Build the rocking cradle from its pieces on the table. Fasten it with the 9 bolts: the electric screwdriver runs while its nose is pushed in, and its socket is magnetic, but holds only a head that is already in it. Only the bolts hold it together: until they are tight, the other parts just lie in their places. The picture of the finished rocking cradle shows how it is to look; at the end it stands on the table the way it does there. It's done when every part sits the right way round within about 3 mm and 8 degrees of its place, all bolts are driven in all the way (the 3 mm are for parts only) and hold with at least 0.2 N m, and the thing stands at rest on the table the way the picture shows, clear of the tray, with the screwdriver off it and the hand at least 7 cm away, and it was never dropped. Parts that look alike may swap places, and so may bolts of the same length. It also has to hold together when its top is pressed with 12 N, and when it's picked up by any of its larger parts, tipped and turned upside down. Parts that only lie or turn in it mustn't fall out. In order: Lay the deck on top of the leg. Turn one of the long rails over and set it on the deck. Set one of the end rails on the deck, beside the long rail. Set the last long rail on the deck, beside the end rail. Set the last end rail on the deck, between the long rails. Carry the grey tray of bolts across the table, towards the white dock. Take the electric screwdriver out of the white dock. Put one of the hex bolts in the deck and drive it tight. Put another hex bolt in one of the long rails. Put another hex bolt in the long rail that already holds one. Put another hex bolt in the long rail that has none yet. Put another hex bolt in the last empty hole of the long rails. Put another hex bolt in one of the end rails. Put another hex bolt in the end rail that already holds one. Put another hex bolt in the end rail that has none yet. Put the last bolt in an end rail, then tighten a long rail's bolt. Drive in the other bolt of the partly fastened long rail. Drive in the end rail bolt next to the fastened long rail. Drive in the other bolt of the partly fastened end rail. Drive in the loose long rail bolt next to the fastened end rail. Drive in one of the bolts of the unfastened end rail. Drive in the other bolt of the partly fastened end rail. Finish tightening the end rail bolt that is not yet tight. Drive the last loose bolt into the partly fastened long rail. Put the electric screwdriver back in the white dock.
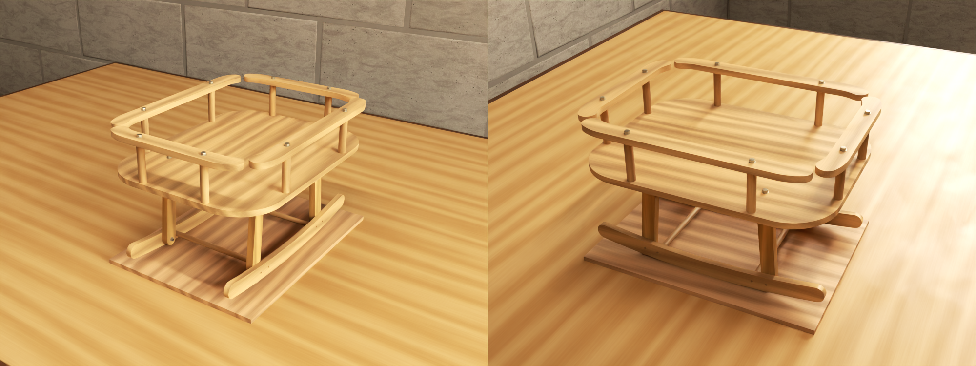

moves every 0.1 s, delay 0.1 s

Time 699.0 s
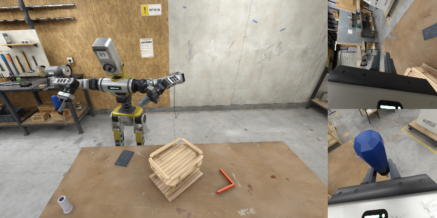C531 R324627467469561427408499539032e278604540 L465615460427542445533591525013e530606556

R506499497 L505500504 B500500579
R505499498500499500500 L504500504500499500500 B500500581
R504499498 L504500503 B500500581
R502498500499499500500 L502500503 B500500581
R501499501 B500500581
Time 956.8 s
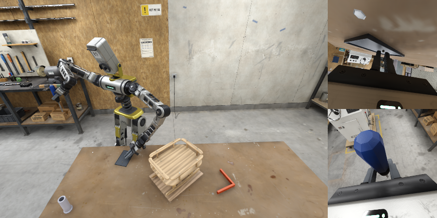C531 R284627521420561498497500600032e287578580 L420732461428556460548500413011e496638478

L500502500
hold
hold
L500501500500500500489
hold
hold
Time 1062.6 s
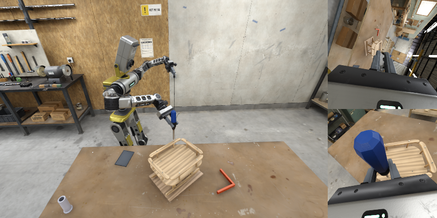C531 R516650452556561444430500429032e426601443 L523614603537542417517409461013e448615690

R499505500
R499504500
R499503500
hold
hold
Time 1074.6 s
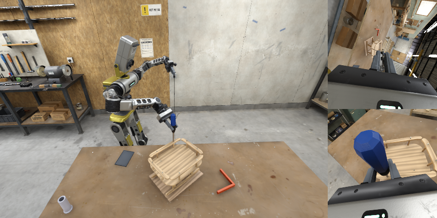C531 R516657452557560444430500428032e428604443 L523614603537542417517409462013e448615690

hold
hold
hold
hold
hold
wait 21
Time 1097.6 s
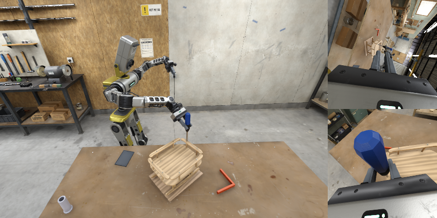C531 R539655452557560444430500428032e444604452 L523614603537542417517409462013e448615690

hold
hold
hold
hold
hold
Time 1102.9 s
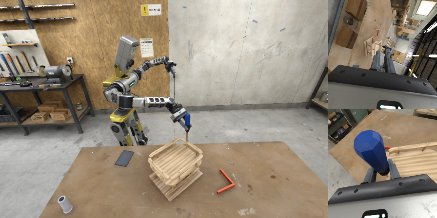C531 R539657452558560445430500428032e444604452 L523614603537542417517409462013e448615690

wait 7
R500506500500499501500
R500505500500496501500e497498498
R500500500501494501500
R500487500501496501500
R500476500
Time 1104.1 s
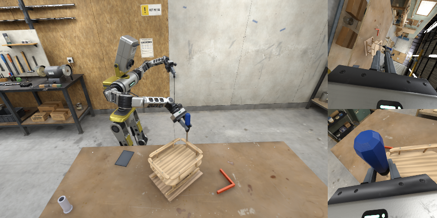C531 R539656452560560448434500425032e443603451 L523614603537542417517409462013e448615690

R501463500
R501468500
R505482494
R510495488500501500500
R517501480500502500500
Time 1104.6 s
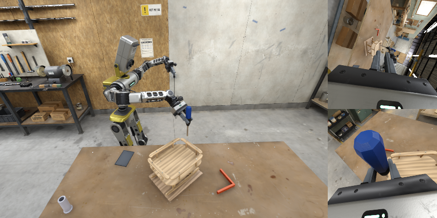C531 R540643451560561449435500424032e441598452 L523614603537542417517409462013e448615690

R523501474499503499500
R524503471499503499500
R521505474500503500500
R515508481500502500500
R509508488500501499500
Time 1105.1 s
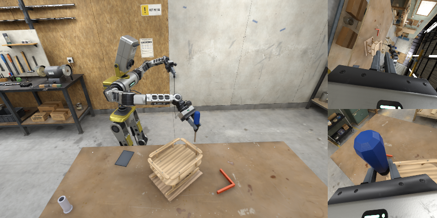C531 R551645437557561445431500428032e449602456 L523614603537542417517409461013e448615690

R503508495
R500506499
hold
hold
hold
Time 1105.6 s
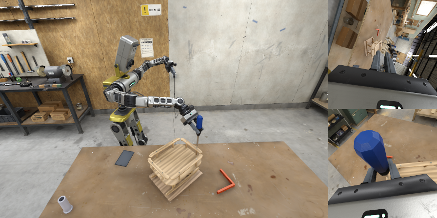C531 R553649434557561445430500428032e451605457 L523614603537542417517409461013e448615690

hold
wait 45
R500500501
R500502501
R500503502
R499505502
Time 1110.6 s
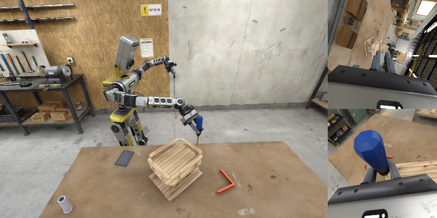C531 R553650434557561445430500428032e451605457 L523614603537542417517409461013e448615690

R498505502
R498504501
R499503501
R500502501
R501501501
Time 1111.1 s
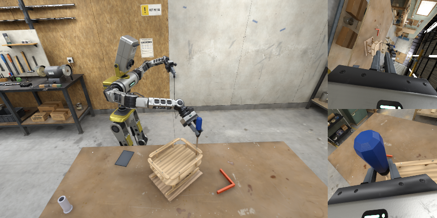C531 R553653435557561445430500428032e451606457 L523614603537542417517409461013e448615690

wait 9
R499499500
hold
R500499499
hold
hold
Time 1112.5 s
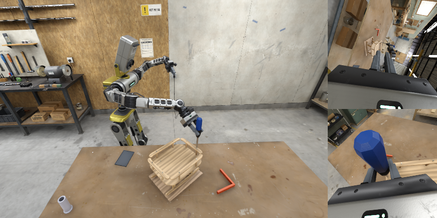C531 R553653434557561445430500428032e451607457 L523614603537542417517409461013e448615690

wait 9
R499499500
hold
R500500500
R500500500
R500501501
hold
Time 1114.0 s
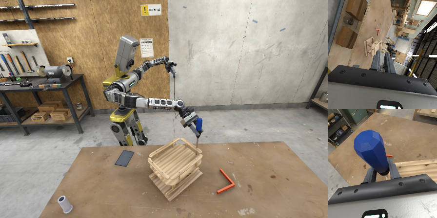C531 R553654434557561445430500428032e451607457 L523614603537542417517409461013e448615690

R499501500
R499500500
hold
hold
hold
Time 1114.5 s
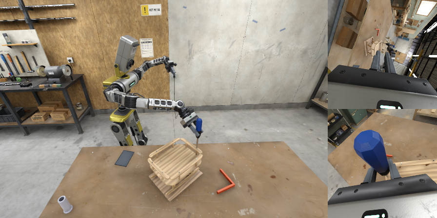C531 R553654434557561445430500428032e451607457 L523614603537542417517409461013e448615690

hold
R500499500
hold
hold
hold
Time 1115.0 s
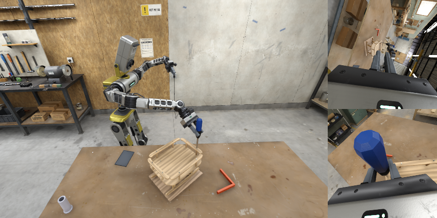C531 R553654434557561445430500428032e451607457 L523614603537542417517409461013e448615690

hold
hold
hold
hold
hold
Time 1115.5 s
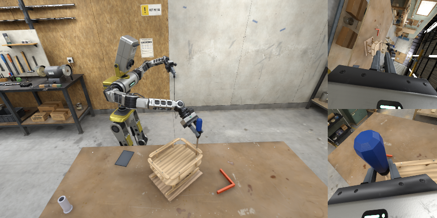C531 R553654434557561445430500428032e451607457 L523614603537542417517409461013e448615690

hold
hold
hold
hold
R499500501
R499501501
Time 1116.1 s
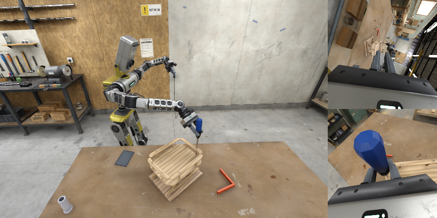C531 R553654434557561445430500428032e451607457 L523614603537542417517409461013e448615690

R499502500
R500503500
R500504500
R500504500
hold
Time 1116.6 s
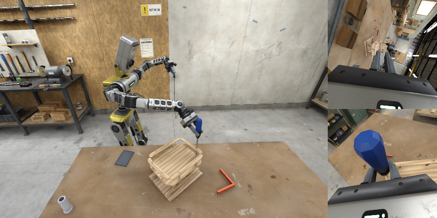C531 R553655434557560445430500428032e451607457 L523614603537542417517409462013e448615690

R499504499
R500505499
R500506499
R500506500
R500506500
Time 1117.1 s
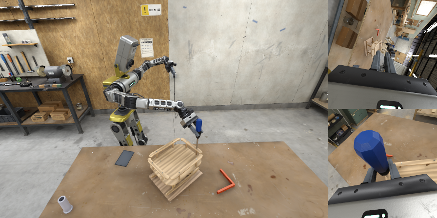C531 R553655434557560445430501428032e451608457 L523614603537542417517409462013e448615690

hold
hold
R500506500
hold
hold
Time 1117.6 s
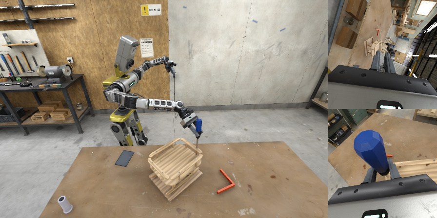C531 R553655434557560444430500428032e451608457 L523614603537542417517409462013e448615690

hold
hold
hold
hold
hold
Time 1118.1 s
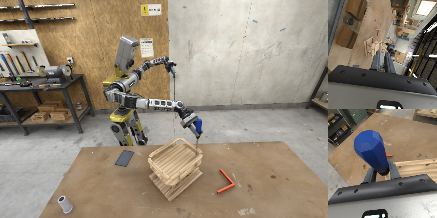C531 R553655434557560444430500428032e451608457 L523614603537542417517409462013e448615690

hold
hold
hold
hold
hold
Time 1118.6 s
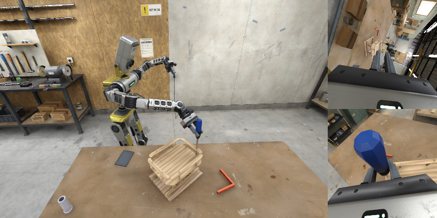C531 R553655434557560445430500428032e451608457 L523614603537542417517409462013e448615690

hold
hold
hold
hold
R499505500
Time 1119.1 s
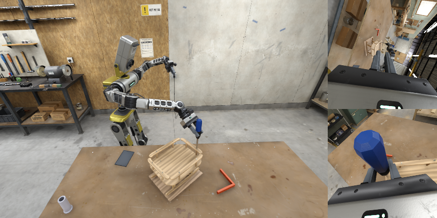C531 R553656434557560445430500428032e451608457 L523614603537542417517409462013e448615690

hold
R500506499
R500507499
R500507499
R500508500
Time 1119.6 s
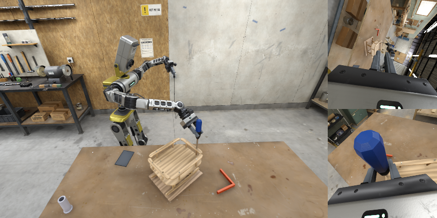C531 R553656434557560445430501428032e451608457 L523614603537542417517409462013e448615690

hold
R499508500
hold
hold
hold
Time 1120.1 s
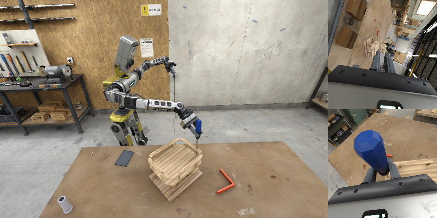C531 R553656434558560445430501428032e451608457 L523614603537542417517409462013e448615690

hold
hold
hold
hold
hold
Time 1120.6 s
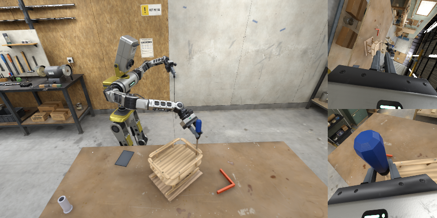C531 R553656434558560445430501428032e451608457 L523614603537542417517409462013e448615690

hold
hold
hold
hold
hold
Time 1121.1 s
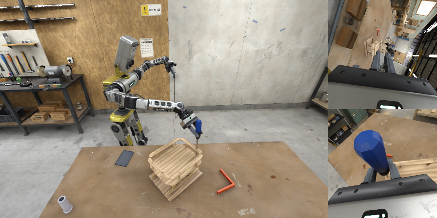C531 R553657434558560445430501428032e451608457 L523614603537542417517409462013e448615690

R499506499
hold
R499506499500501501500
hold
hold
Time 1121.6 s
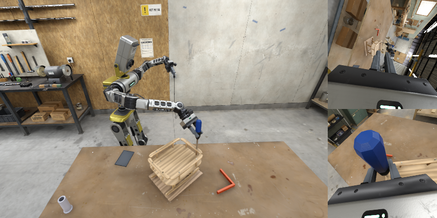C531 R553657434558560444430501428032e451608457 L523614603537542417517409462013e448615690

hold
hold
hold
hold
hold
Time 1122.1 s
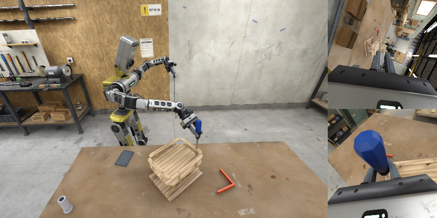C531 R553657434558560444430501428032e451608457 L523614603537542417517409462013e448615690

hold
hold
hold
hold
hold
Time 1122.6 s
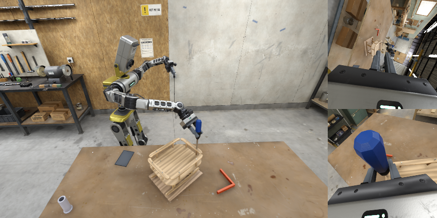C531 R553657434558560444430501428032e451608457 L523614603537542417517409462013e448615690

hold
hold
hold
hold
hold
hold
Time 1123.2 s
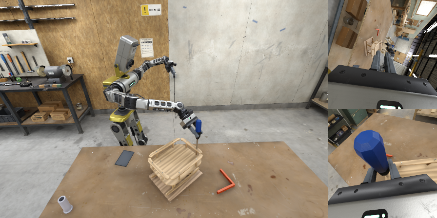C531 R553657434558560444430501428032e451608457 L523614603537542417517409462013e448615690

hold
hold
hold
hold
hold
hold
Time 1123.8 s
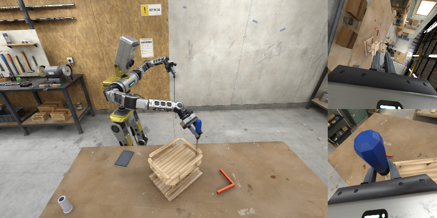C531 R553657434558560444430501428032e451608457 L523614603537542417517409462013e448615690

R500506500500498501500
R501504500500494501500
R501495499500494501500
R501481499500497501500
R501470499
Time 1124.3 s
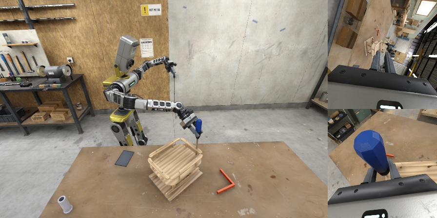C531 R553655434560561448435500424032e449608455 L523614603537542417517409461013e448615690

R501462500
R499475497
R499490491500501500500
R497498480500502500500e497498498
R494499471500503500500
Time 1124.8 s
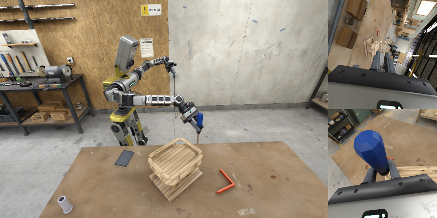C531 R553644431560561448434500424032e448603456 L523614603537542417517409461013e448615690

R493500465500503499500
R494504463500503500500
R495507468500503500500
R495509479
R496509489
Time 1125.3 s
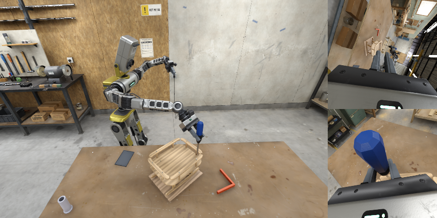C531 R549646413557561445430500428032e447606454 L523614603537542417517409461013e448615690

R498508496
R500505500
R500501501
hold
hold
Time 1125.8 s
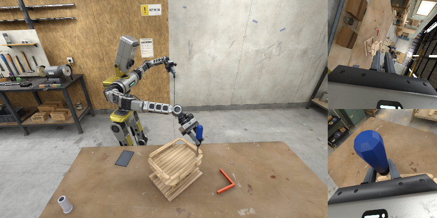C531 R549649411557561445430500428032e447608453 L523614603537542417517409461013e448615690

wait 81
R500499500
R500501500
R500503500
R499504499
R499505499
R499505499
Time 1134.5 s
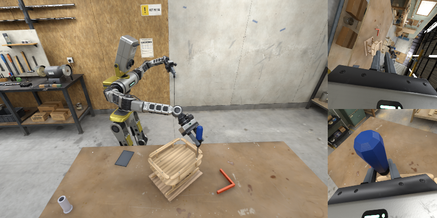C531 R549651411557561445430500428032e447608453 L523614603537542417517409461013e448615690

R499503500
R500502500500501500500
hold
hold
hold
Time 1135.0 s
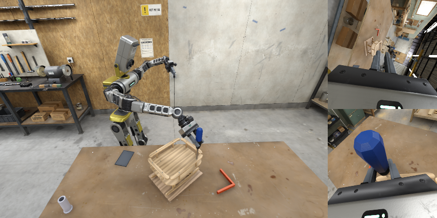C531 R549653411556561444430500429032e447610453 L523614603537542417517409461013e448615690

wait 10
R499500501
hold
R499500500
R499501499
hold
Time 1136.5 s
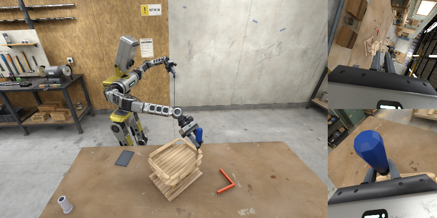C531 R549654411556561444430500429032e447610453 L523614603537542417517409461013e448615690

R499501500
hold
hold
R499500501
hold
